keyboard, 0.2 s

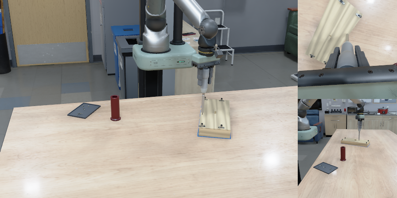R 231 563 1502, -1 100 1, -87 0 -50, 35. Base. Camera 771, 0 39 92, 100 0 0

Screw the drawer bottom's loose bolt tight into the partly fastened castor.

> a1 r6 s2 e1 x34
